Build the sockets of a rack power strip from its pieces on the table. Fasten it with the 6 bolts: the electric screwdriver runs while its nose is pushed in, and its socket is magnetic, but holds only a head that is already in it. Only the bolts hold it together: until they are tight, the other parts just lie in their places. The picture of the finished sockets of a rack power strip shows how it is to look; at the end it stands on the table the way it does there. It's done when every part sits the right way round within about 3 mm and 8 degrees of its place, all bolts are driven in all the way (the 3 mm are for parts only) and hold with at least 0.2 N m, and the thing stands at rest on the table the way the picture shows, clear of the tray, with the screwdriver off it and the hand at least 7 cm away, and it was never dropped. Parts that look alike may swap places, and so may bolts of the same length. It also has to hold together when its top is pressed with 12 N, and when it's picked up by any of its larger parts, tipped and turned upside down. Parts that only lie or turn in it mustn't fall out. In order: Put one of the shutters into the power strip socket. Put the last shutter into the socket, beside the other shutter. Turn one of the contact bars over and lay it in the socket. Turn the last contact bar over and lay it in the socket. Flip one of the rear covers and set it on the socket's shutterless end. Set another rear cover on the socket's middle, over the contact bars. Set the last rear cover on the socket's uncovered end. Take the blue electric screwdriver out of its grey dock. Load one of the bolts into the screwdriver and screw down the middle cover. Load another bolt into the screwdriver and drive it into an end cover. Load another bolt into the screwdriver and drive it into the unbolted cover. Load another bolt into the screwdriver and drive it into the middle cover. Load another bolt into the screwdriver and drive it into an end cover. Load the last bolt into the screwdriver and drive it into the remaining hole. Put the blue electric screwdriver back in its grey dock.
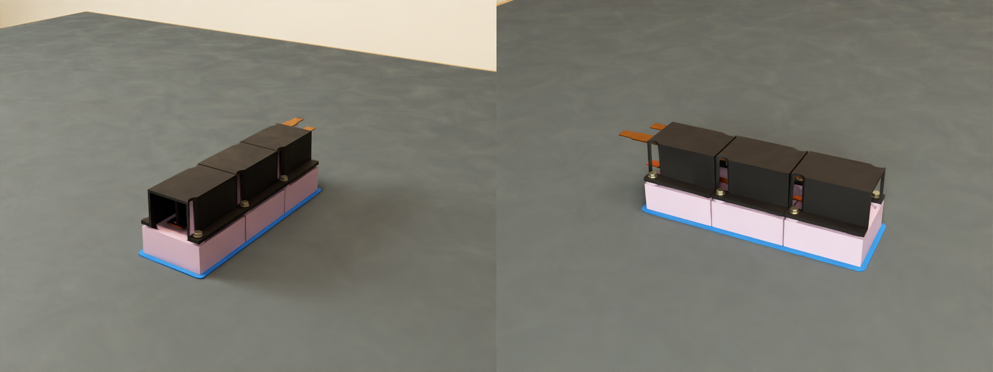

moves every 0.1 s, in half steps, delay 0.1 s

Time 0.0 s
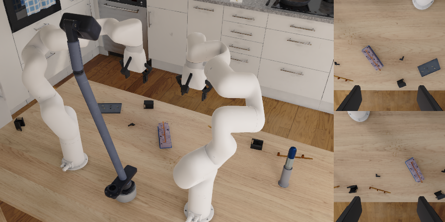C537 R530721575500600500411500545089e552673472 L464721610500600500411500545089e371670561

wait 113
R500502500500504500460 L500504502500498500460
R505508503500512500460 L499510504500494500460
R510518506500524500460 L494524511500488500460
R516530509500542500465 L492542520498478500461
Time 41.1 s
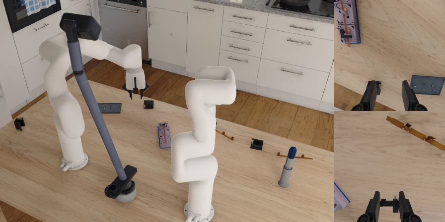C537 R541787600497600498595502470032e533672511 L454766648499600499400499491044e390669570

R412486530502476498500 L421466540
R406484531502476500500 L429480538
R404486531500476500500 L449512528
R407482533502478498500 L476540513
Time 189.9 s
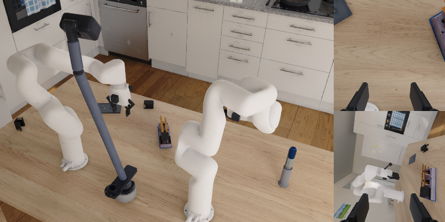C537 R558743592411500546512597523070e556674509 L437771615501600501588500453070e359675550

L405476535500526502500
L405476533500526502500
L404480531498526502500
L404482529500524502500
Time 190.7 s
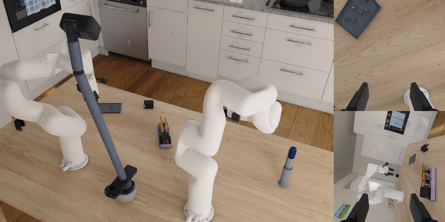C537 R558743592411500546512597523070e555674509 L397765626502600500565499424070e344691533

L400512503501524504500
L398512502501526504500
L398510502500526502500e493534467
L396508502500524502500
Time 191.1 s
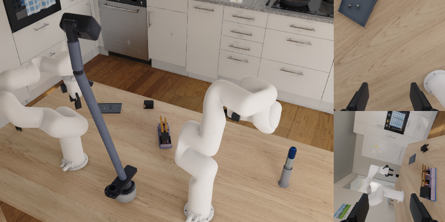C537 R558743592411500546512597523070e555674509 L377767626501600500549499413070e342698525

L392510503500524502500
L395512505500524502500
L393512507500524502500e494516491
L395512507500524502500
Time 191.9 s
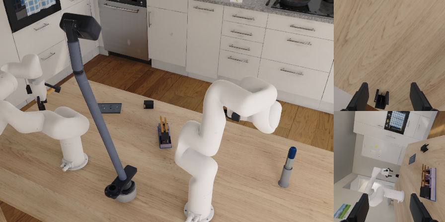C537 R558743592411500546512597523070e555674509 L333773627501600500514500401070e339706521

L398514502500526502500
L401512505500526502500e477516515
L407512504500522502500
L416516500500520502500
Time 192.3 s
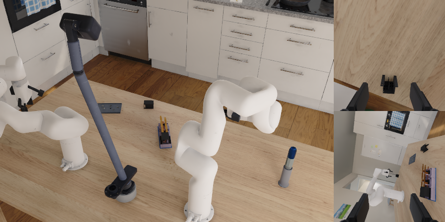C537 R558743592411500545512597523070e555674509 L312776627501600500496500400070e335709523

L436532500500516502500
L465550499500508500500
L488552503500504500500
L498538502e492516500
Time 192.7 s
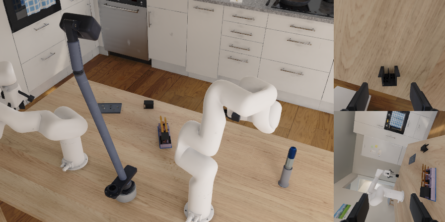C537 R558743592411500546512597523070e555674509 L303784627502600500488500401070e331712525

L503522503
hold
hold
hold
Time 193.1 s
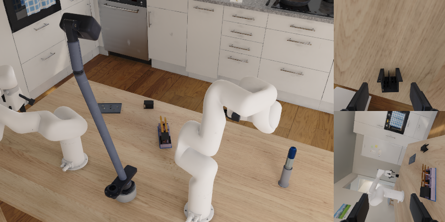C537 R558743592411500546512597523070e555674509 L303787628501600500488500401070e331714525

hold
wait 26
L502506500
L502516500500498500500
L502532498500496500500
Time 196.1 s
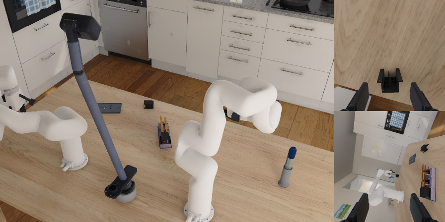C537 R558743592411500546512597523070e555674509 L304789628501600500488500401070e331714525

L500542498500494500500
L500542500500494500500
L500534500
L500522500
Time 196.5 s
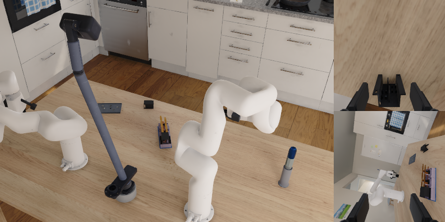C537 R558743592411500546512597523070e555674509 L303797627501600500492500400070e329715526

L502514500
hold
hold
hold
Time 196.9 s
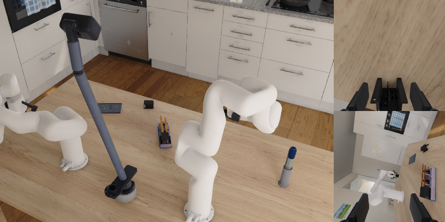C537 R558743592411500546512597523070e555674509 L304798627501600500492500400070e329716526

L498500500500500500460
L498500500500500500460
L500500500500500500460
L500500500500500500460
L500500500500500500460
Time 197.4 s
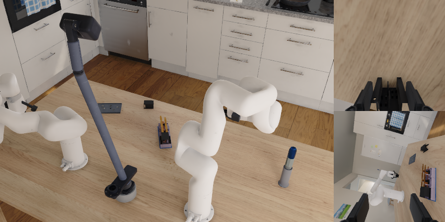C537 R558743592411500546512597523070e555674509 L304798627501600500492500400054e329716526

L500500498500500500490
L500500498500500500490
L500500500500500500490
hold
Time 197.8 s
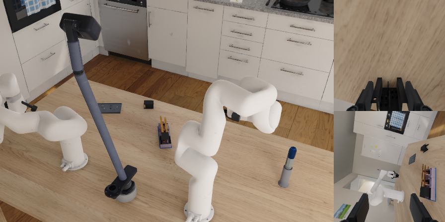C537 R558743592411500546512597523070e555674509 L303798627501600500492500400054e329716526

hold
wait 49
R498500500500500500484 L500498500
R490500502502500498500 L500490500
R479502505505498493500 L500480500e503500495
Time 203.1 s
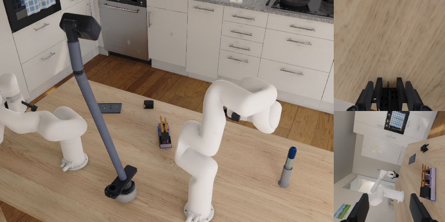C537 R558743592411501546512596523062e555674509 L304798627501600500492500400054e329716526

R457506509510496490500 L500462502
R437512514515496484500 L502450502500498500500
R420516518518494482500 L511442502498490500500
R414512521520494477500 L528448498495482497500
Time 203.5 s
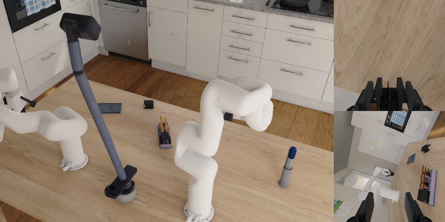C537 R546745594410505543521592534054e550673507 L304788627501600500495500400054e331713525

R406512521522494477500 L553456499495470495500
R406510521522494477500 L574472494493456495500e518474498
R404512521522492477500 L591478494491446496500
R401510524522490477500 L599478495489442496500
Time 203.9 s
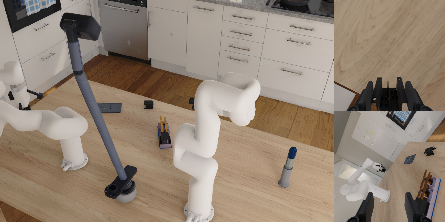C537 R526747599409513539533581549054e543670504 L319781627504600496525495403054e335706525

R405514523520490477500 L600480497489442496500
R403518523522490477500 L602482496489440496500e520468508
R407518525522490479500 L602484496487440497500
R404516527522490479500 L603486494487440497500
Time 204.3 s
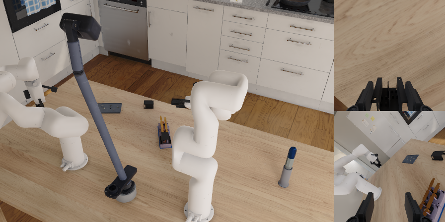C537 R506751604409522534540566564054e539670503 L340777626509599490563487423054e340699527

R406516527522490479500 L603488492485442499500
R401514524522488479500 L603486492485440499500e521472512
R403516523522488481500 L606484497486440501500
R405516525522486481500 L604482500484440501500
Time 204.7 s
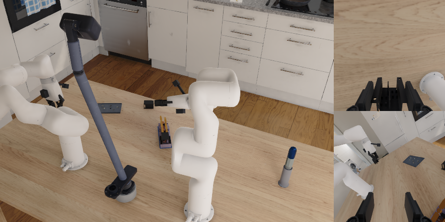C537 R486754609409530530541548577054e536671507 L362774624513598485589482459054e345692530

R407518523520486479500 L606484497482442502500
R410516520520488481500 L602484496484442503500e516474527
R416514518519488484500 L602484496482442504500
R428512518515490486500 L603482494482442504500
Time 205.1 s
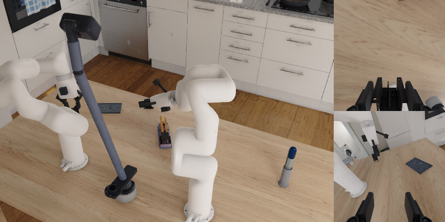C537 R467758613411537525538531587054e534673514 L383771624517596479598483502054e350685536

R452506515512494489500 L603480494480444504500
R471506506507496494500 L605480495481444506500
R489502506 L604482500479444507500e527472541
L603484502479442507500
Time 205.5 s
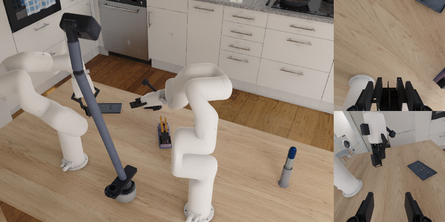C537 R460759615412540524536524590054e532674517 L405767622522594473590492543054e356679543

L600484500479442509500
R502500500 L596484497479444509500
L596482499478446511500
L596480499476446511500
